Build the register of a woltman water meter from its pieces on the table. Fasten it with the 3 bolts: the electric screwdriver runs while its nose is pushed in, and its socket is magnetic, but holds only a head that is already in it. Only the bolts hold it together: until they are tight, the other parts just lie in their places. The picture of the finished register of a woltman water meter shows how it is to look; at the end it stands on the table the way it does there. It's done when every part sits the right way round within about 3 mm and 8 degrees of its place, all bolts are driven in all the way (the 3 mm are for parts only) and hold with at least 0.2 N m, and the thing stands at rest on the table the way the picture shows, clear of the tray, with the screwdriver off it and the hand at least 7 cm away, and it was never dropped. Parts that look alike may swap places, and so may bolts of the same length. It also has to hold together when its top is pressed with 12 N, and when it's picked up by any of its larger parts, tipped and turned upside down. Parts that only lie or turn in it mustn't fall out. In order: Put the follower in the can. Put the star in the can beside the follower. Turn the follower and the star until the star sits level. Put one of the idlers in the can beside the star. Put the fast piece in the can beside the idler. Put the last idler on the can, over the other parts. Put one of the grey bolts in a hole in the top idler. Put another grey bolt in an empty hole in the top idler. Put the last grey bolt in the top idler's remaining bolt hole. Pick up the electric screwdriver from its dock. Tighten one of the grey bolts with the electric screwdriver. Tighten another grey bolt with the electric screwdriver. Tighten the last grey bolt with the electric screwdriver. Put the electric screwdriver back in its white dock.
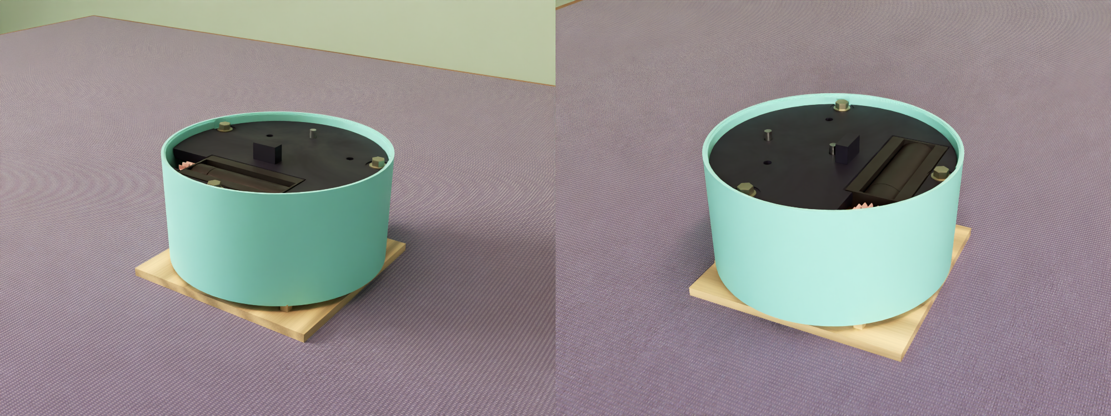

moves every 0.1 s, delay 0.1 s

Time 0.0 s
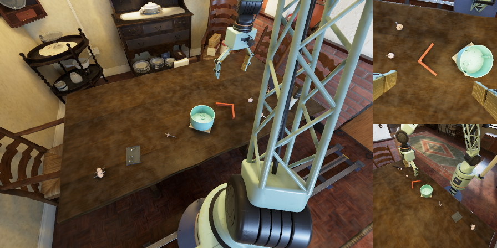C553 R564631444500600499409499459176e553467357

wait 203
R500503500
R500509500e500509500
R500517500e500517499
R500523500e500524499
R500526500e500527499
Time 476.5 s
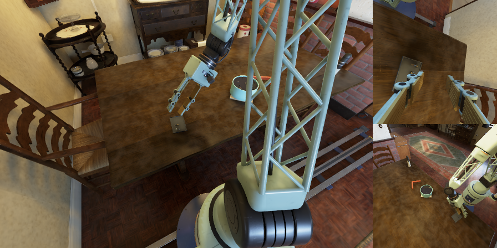C553 R487635376446575461430435471060e537467356

R511506498480525499500
R511506497480525499500
R511508499480524500500
R511506499479523500500
R512507500478523501500
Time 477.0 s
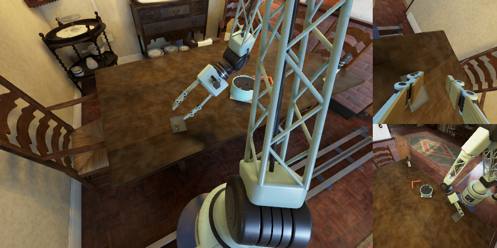C553 R493638376428561466430438536060e551474366

R512507500478523501500
R512507500478522502500
R512507500477521502500
R512508501477521502500
R510509501477520503500
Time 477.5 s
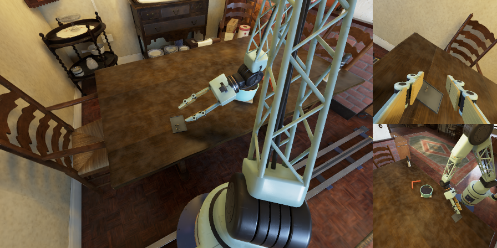C553 R499641376416548476454459578060e568485375

R507509500479518503500
R503511500482515503500
R498512499486512502500
R494514499490508502500
R490512499495504501500
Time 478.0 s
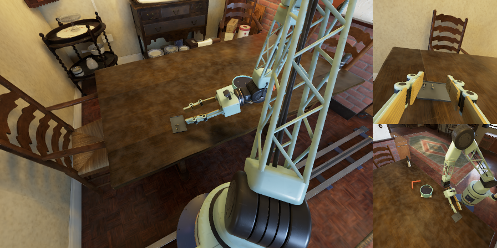C553 R502647377407536490487495599060e581498384

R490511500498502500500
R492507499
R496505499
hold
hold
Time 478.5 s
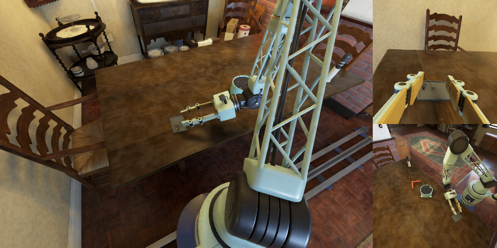C553 R498652376406534492491500600060e580505389

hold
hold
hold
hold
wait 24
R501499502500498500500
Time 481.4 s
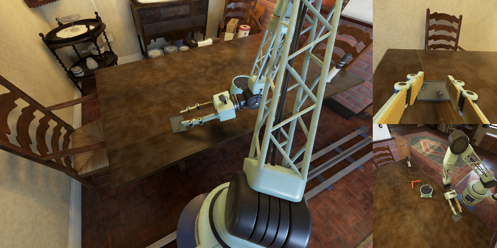C553 R498652376407535492491499600060e580505389

R503497507501494501500
R506497514501487502500
R508499520500480502500
R508501521500477500500
R507502517500481498500
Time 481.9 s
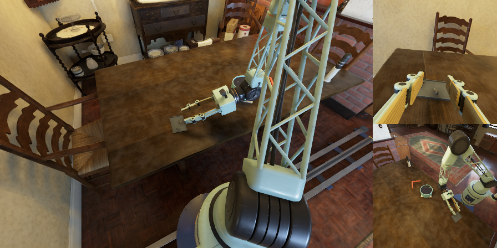C553 R500651380408533480478498598060e575505391

R505503511500488498500
R502503505500495499500
R500501501
hold
hold
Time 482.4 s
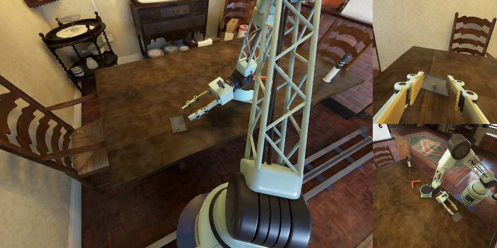C553 R503652386417535458455500589060e568507394

hold
hold
hold
hold
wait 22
R498502500500498500460
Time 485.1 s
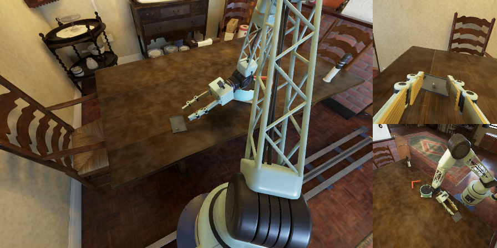C553 R503652386416535458455499589060e568507394

R495506500500496500460
R491511500500493500460
R489514499500491501465
R488515498500492500500
R490513497500495500500
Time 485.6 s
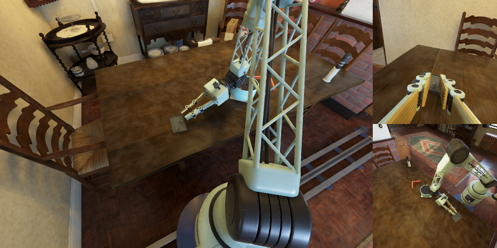C553 R500656386420535451447499585023e563512398

R492509496500498500500
R495506497
R497503498
R499501499
hold
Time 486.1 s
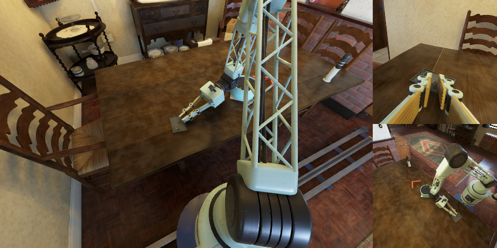C553 R496660384423535447443499582017e558516401

hold
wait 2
R499501500
R498502499
R498502499
R498502499
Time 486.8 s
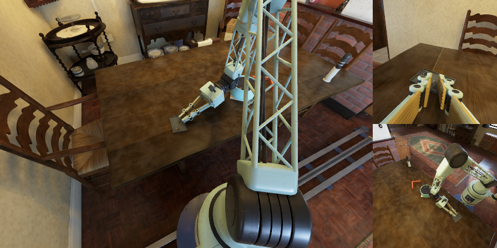C553 R495661384423535447443499582017e558516401

R499502499
R499502498
R499502498
R498502498
R498502498
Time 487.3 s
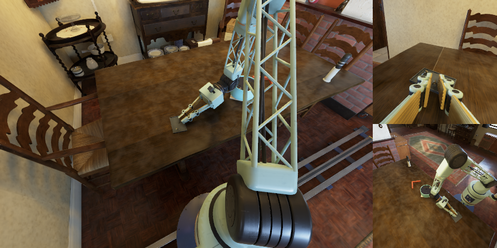C553 R495662383423535447443499582017e557517402

R498502498
hold
R500500500
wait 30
R500500500500500500490
R500501500
hold
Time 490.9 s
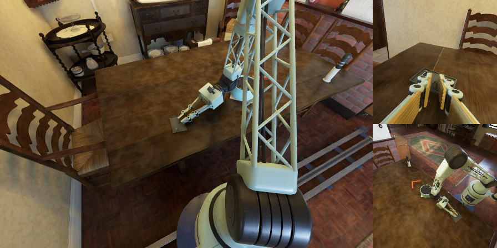C553 R494662383423535447443499582017e557517402

hold
hold
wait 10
R500499500
R500495500
R502490502501500500500
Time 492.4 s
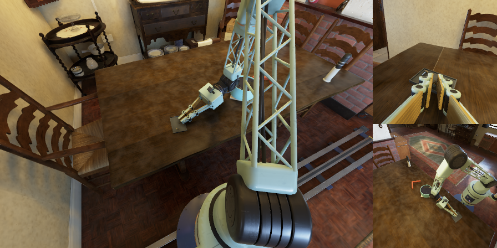C553 R494662383423535447443499582011e557517402

R505486504503499499500
R510482508506498498500
R515478512510497497500
R523476517514495495500
R529476521517494494500
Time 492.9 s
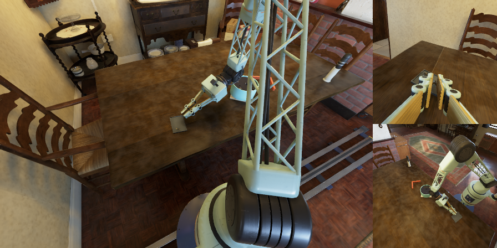C553 R500653387426543449441492580011e558506395

R535478524519493493500
R539481526521493491500
R541481529521493490500
R543479531521492490500
R543481533520491489500
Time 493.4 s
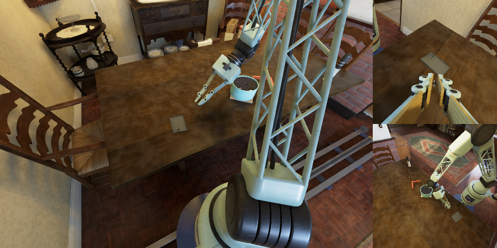C553 R517643399437566460431475568011e561483375

R542484532519491488500
R541486533519491488500
R542486533518491488500
R543488533517491488500
R543490532516491487500
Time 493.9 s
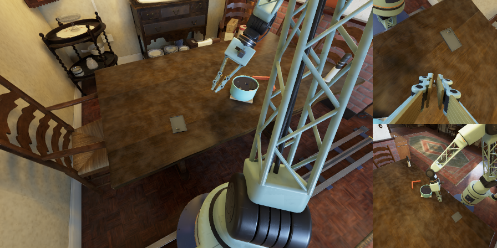C553 R542633418457588480415469543011e562470359

R544492532516491487500
R545493531515491487500
R545496532514491487500
R544499534513491487500
R543499534512490487500
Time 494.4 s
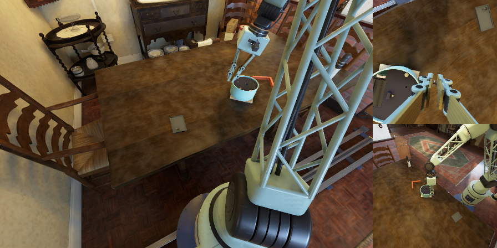C553 R566630435477597498405477520011e564466353

R543498533512490487500
R540500530511491487500
R534506527509493489500
R526510523507494491500
R519512518506495492500
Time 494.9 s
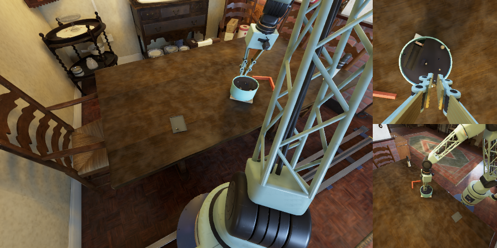C553 R585630449492599511400492503011e568468354

R511513513
R505513508503499497500
R502511505
R500508502
hold
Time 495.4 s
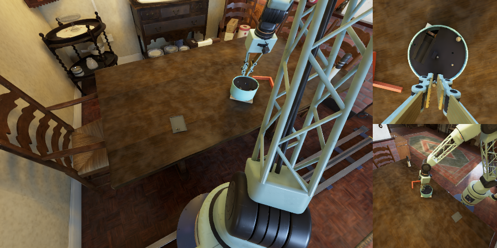C553 R591637456499599517400499497011e569471358

hold
R500500500
hold
hold
hold
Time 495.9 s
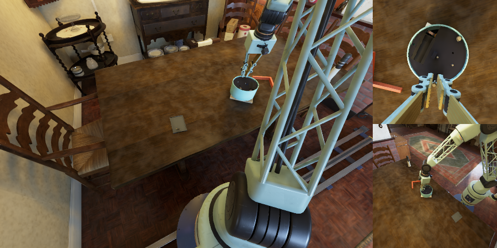C553 R590637456499599517400499498011e569471359

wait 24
R500501501500500498500
R501502502500500496500
R501503502500500496500
R501503501
R500503500
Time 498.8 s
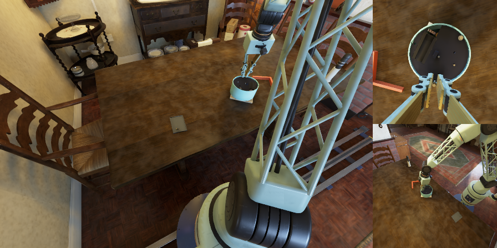C553 R591638456503599517400503497011e567472360

R499503500
hold
R500502500
hold
R500502500
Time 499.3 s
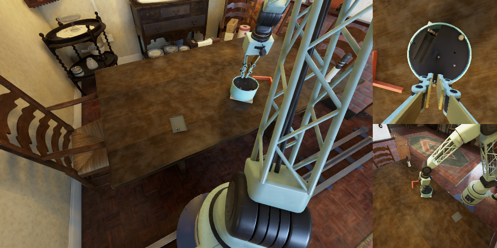C553 R591640456503599517400503497011e567472361

hold
R499502500
R500502500
hold
R500501500
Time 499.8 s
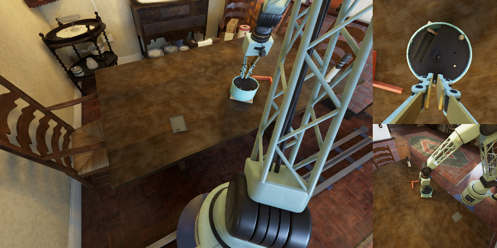C553 R591641456503599517400503497011e567473361

R500501500
R500502500
hold
R500502499
hold
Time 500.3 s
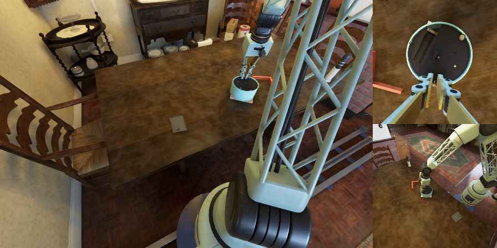C553 R591641456503599517400503497011e567473361

R500502500
R500502500
hold
hold
hold
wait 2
